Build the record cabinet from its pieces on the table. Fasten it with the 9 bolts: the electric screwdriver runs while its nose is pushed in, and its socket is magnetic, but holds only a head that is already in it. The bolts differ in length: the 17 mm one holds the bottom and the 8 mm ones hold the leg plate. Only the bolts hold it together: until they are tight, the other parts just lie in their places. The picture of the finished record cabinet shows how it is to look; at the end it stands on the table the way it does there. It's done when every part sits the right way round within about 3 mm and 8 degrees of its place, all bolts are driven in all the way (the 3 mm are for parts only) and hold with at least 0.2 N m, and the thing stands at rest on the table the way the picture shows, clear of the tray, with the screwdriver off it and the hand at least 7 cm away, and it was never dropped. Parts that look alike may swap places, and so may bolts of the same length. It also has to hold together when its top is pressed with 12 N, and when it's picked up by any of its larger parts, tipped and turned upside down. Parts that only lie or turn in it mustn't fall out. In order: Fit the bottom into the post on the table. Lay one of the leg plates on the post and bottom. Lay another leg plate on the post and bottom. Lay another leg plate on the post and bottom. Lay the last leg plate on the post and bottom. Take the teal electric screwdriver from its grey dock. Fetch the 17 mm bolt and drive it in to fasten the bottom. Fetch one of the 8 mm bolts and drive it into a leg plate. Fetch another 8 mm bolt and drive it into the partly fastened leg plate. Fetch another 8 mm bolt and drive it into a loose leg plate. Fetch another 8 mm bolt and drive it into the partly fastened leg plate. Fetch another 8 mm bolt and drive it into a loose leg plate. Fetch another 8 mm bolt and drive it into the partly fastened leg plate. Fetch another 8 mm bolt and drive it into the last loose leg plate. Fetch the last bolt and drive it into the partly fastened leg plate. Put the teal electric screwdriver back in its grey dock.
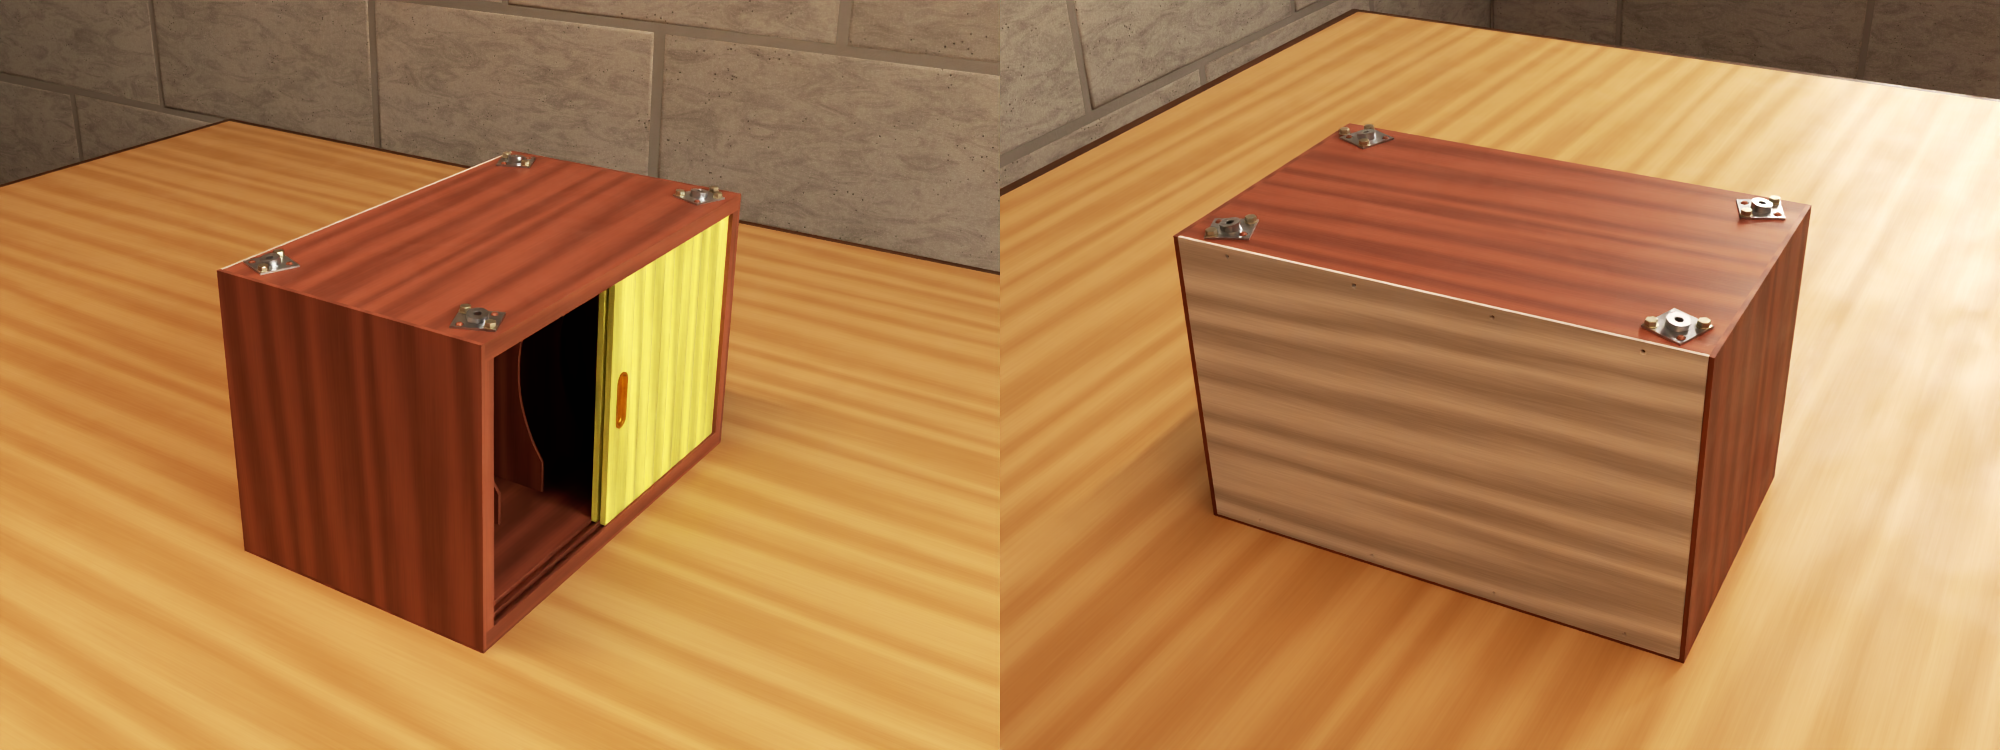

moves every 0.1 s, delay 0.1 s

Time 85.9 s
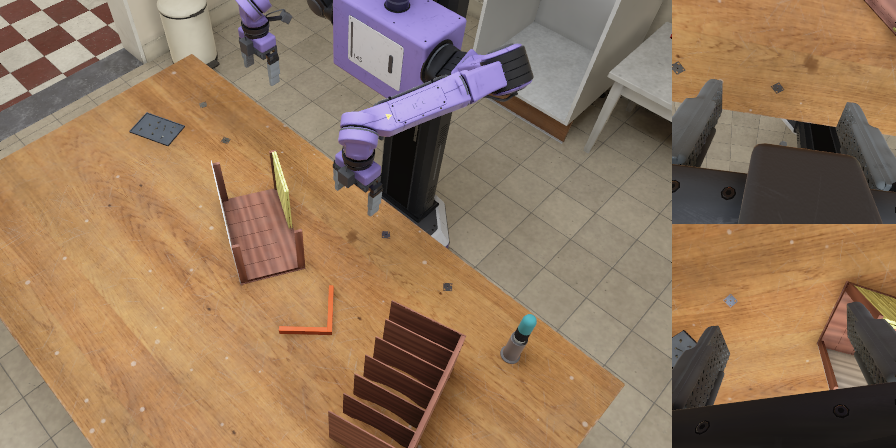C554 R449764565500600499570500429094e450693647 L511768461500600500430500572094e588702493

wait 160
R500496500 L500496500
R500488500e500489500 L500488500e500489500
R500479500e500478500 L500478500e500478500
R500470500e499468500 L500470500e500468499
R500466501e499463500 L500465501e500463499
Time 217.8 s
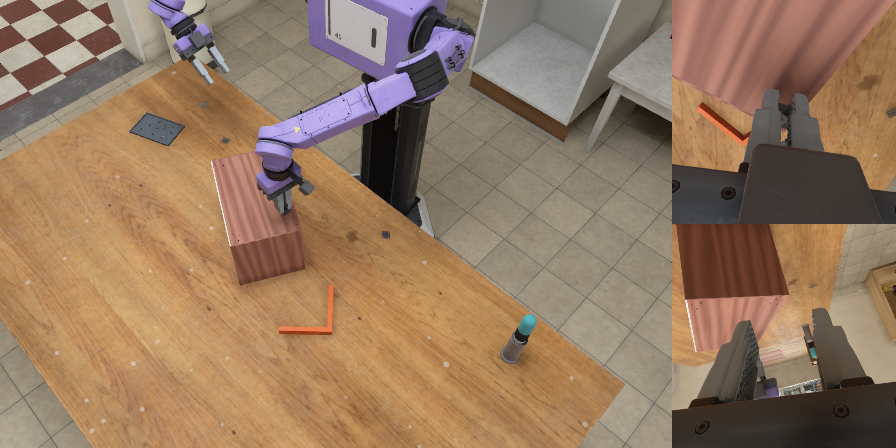C554 R421763560554573458571488569045e411728665 L468786468500600500579500562010e544702487

L509517491
L509518492500497500500
L506516494
L504513496
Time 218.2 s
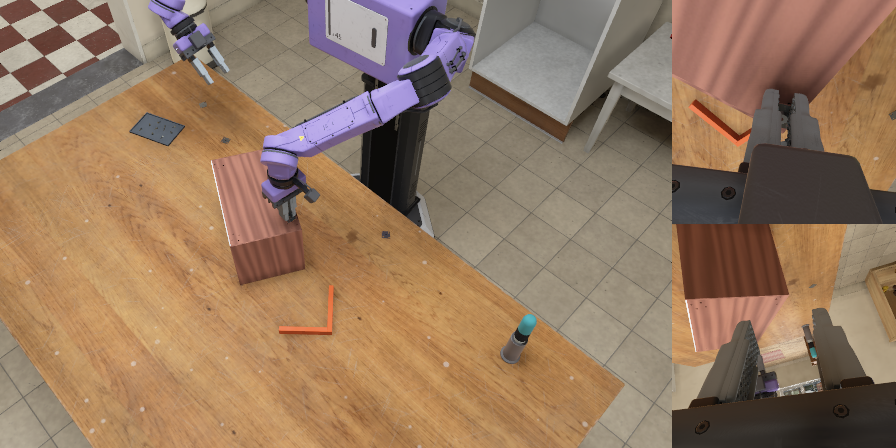C554 R421763560554573458571488569045e411728665 L470792465500600500577500564010e545704486

L502510498
L501507499
L500505500
L500503500
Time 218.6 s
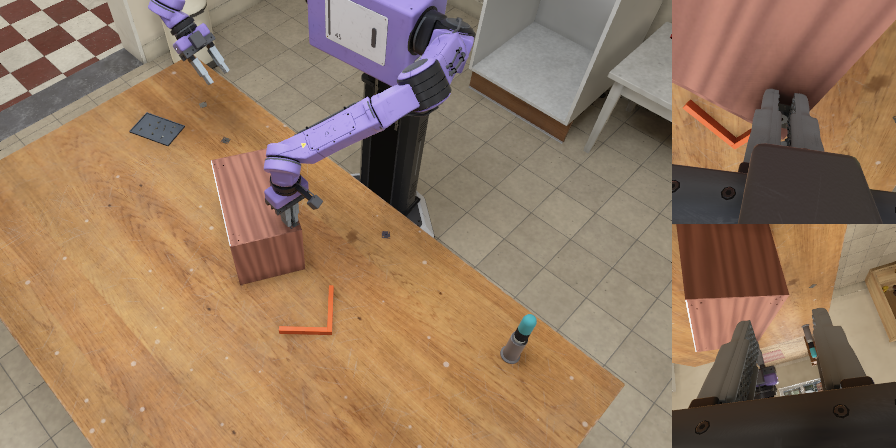C554 R421763560554573458571488569045e411728665 L471795465500600500576500565010e545705486

hold
hold
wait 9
L500503500500500500512
hold
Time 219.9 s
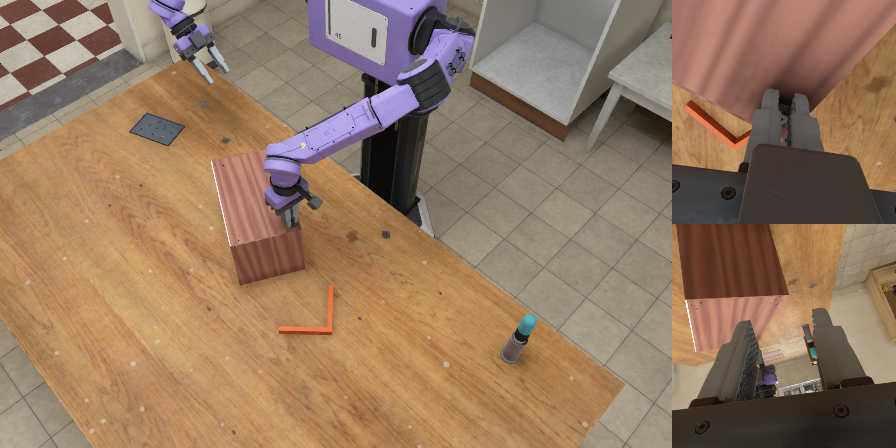C554 R421763560554573458571488569045e411728665 L471795465500600500576500565023e545706486

L500502500
hold
L500500500
L500498501
L498493502500500500534
L496486505
L494481507
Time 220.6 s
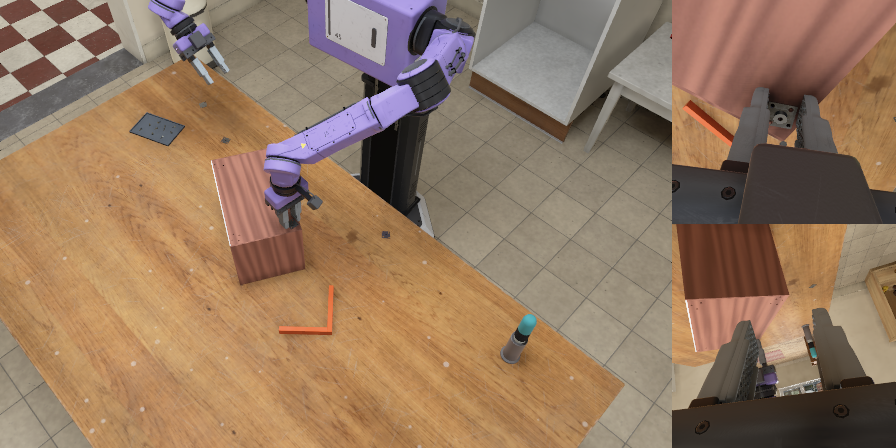C554 R421763560554573458571488569045e411728665 L471794465500600500576500565055e545704486

L494482508
L495487506
L497493504
hold
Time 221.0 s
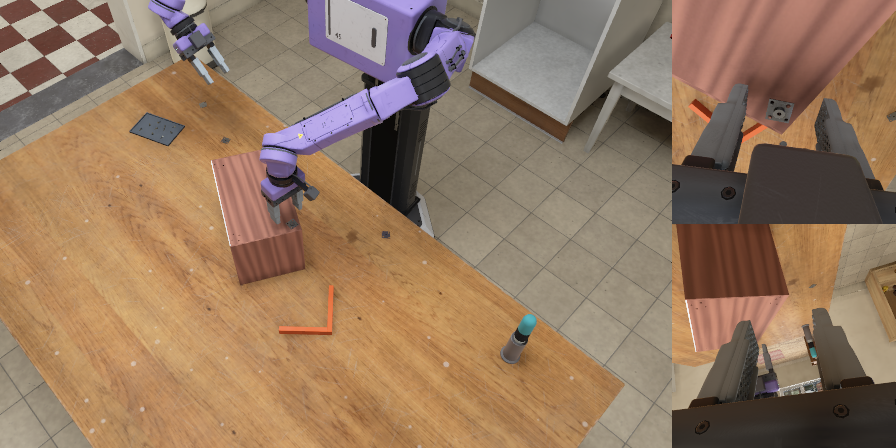C554 R421763560554573458571488569045e411728665 L469789467500600499576500565056e544702487

L500499500
hold
hold
hold
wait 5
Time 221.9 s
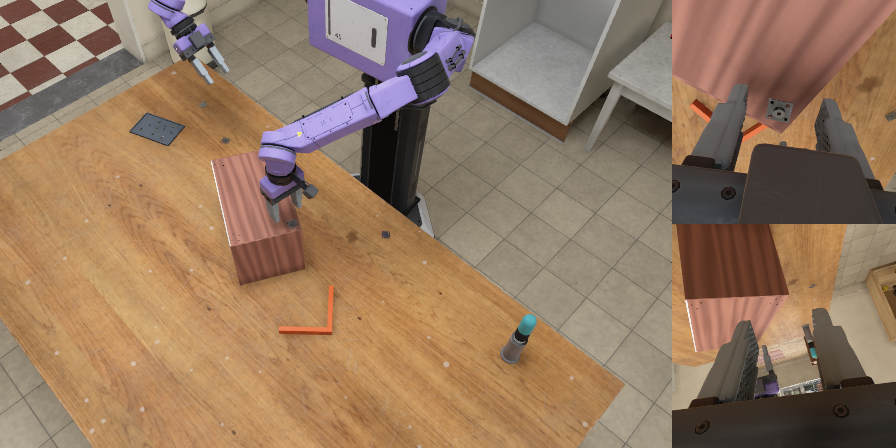C554 R421763560554573458571488569045e411728665 L469788467500600500576500565056e544702487

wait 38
L501499500
L502495501
L506490502e509496499
L515485504500499500500
L527485508500498500510
L541493511
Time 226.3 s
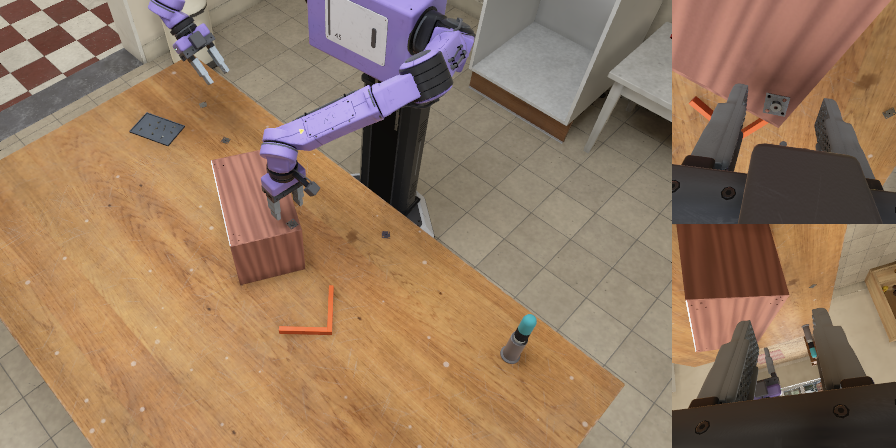C554 R421763560554573458571488569045e411728665 L470786468500600499576500565056e546700487

L551503514500498500500
L557516516e549493494
L559524517501498499500
L559532517
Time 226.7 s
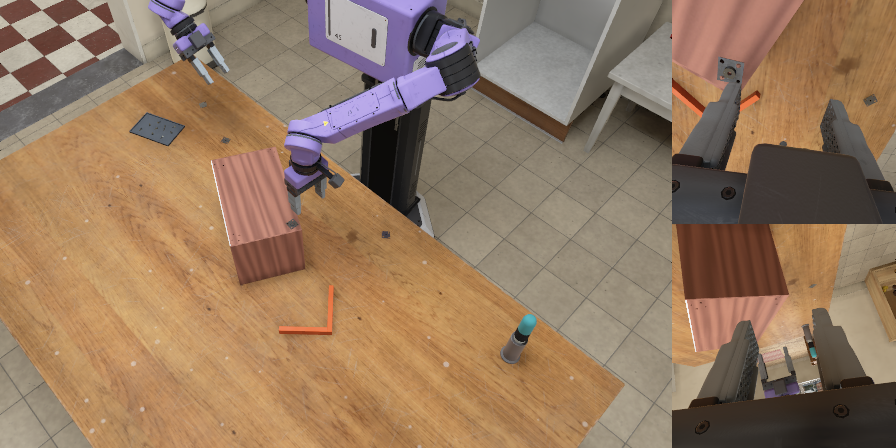C554 R421763560554573458571488570045e411728665 L487786473499600499575501567066e564695486

L557536517
L556538517500499500500e542511497
L555540517500499500500
L554541516
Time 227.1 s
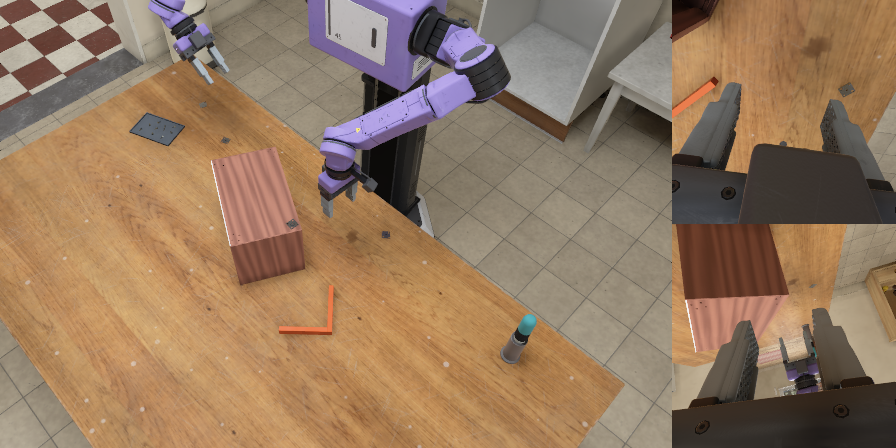C554 R421763560554573458571488569045e411728665 L506798478500600499574501568066e578698485

L552543516501499500500
L550545515501498499500e531522499
L547546514
L541544512
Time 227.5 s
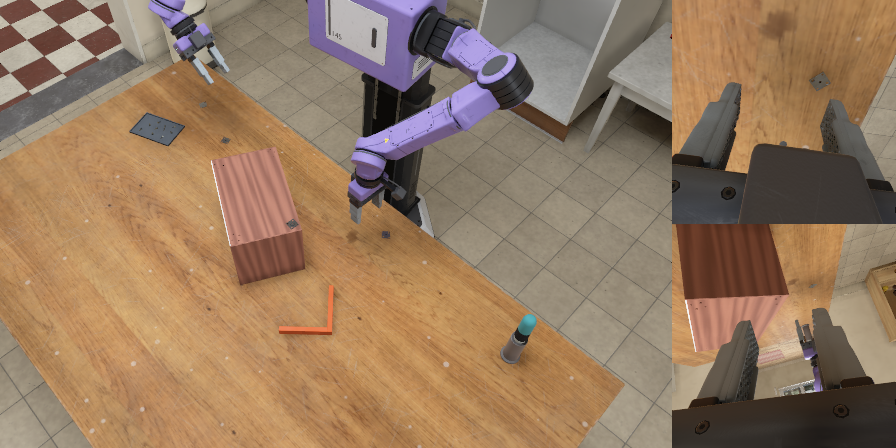C554 R421763560554573458571488569045e411728665 L523812483500600500573500569066e589705484

L533539510500499500500
L523529507
L514520505
L507510502
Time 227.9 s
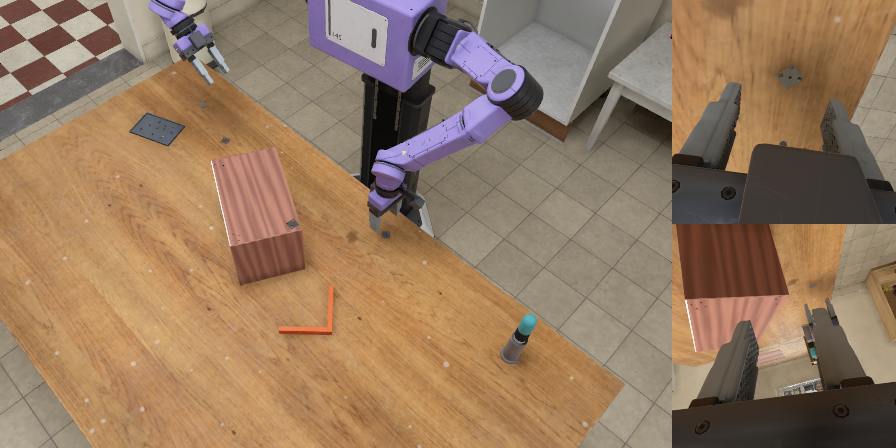C554 R421763560554573458571488569045e411728665 L533825486500600500572500570066e592710484

L503505501
hold
hold
hold
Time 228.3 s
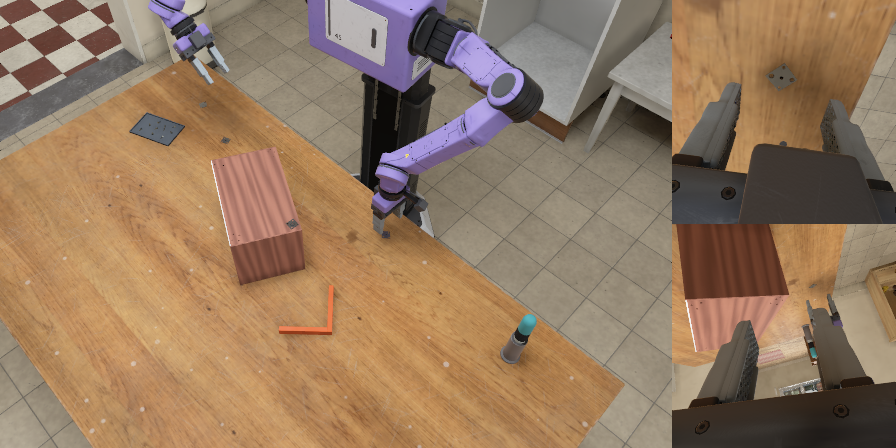C554 R421763560554573458571488569045e411728665 L535826486500600500572500570066e592711484

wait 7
L499501500500496500497
L498504500500490500500e497503498
L496508499500479500497
L493514499500466500500e486507493
L491518499500456500497
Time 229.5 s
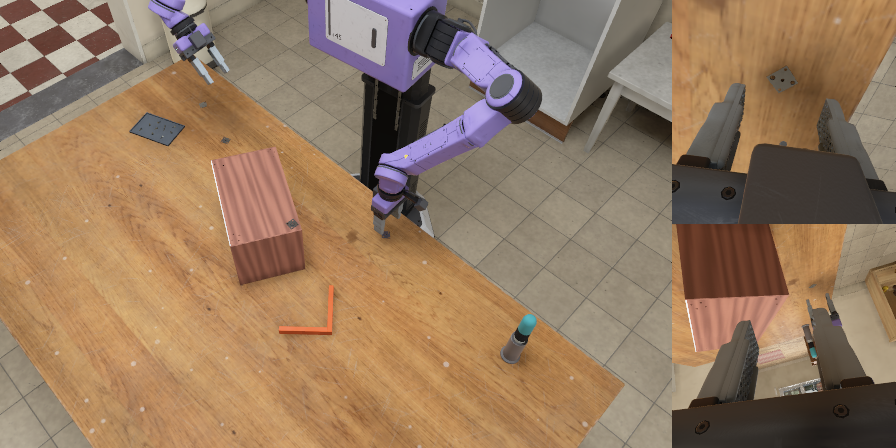C554 R421763560554573458571488569045e411728665 L534828486500600500561500579060e590712482

L490522500500451500500e478512492
L491522500500456500497
L494521500500467500500
L496518500500480500497
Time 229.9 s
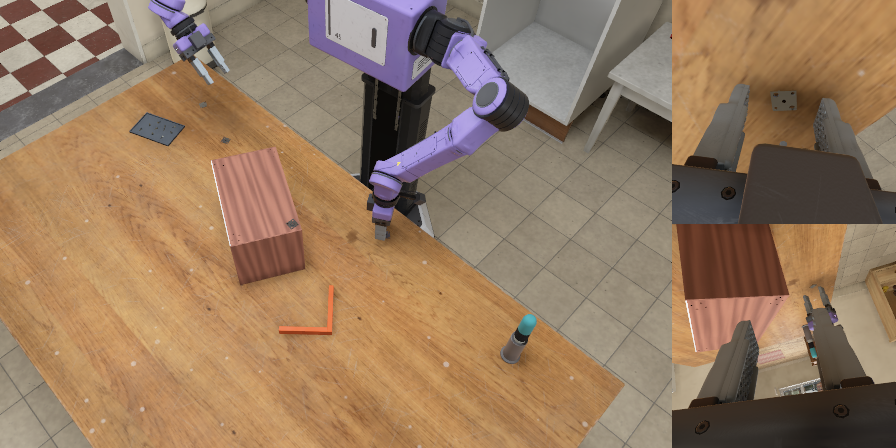C554 R421763560554573458571488569045e411728665 L531834486500600500520500598054e584714480

L498515500
L500511500500496500497
L500507500
L500504500500500501497
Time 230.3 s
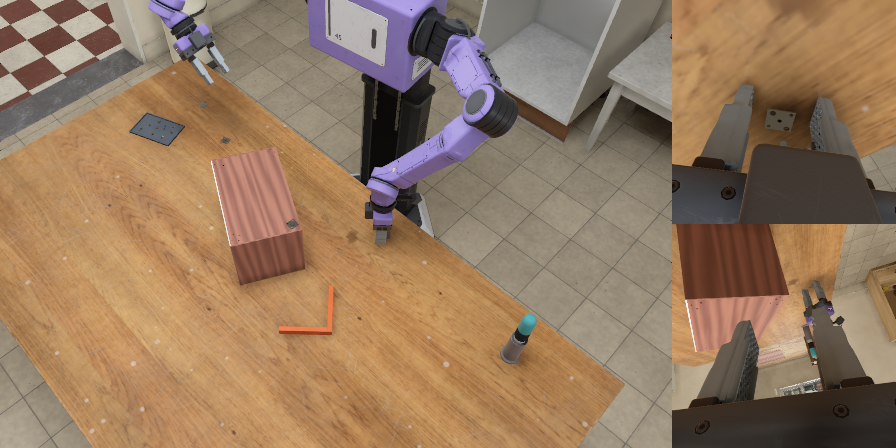C554 R421763560554573458571488569045e411728665 L530840486500600500502500600048e580718479

hold
L500501500500500500497
hold
L500500500499500500497
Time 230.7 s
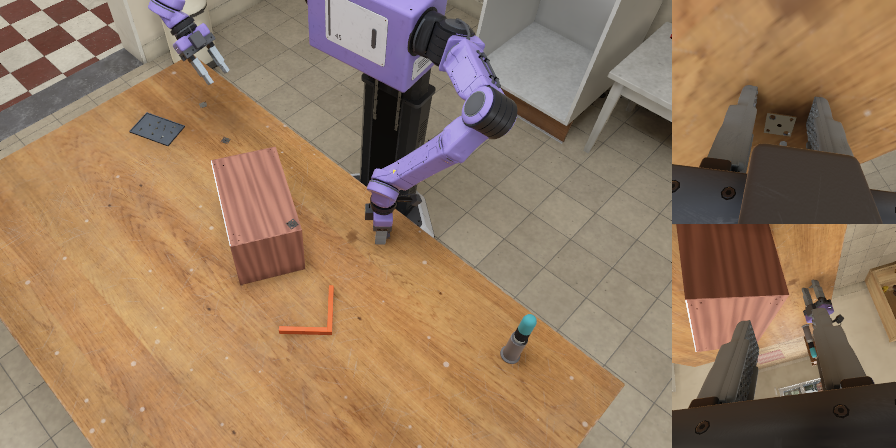C554 R421763560554573458571488569045e411728665 L530841486500600500502500600042e580718479

hold
L500500500500500500497
hold
L500500500500500500497
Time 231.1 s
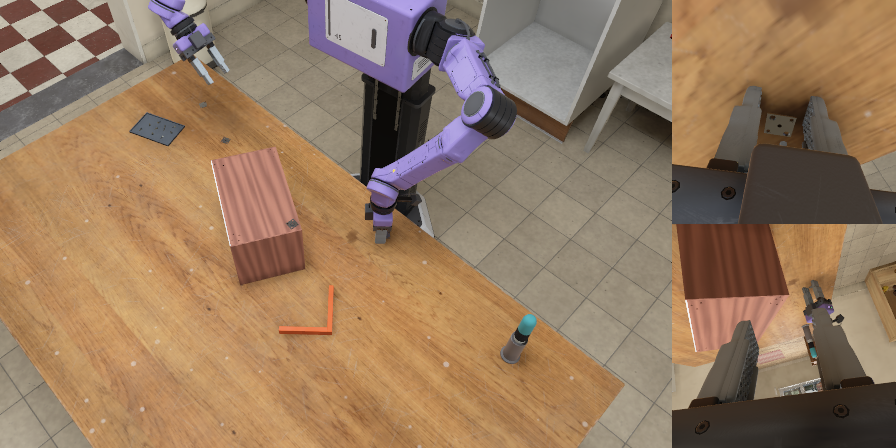C554 R421763560554573458571488569045e411728665 L530841486500600500502500600036e580718479

hold
L500500500500500500497
hold
L500500500500500500497
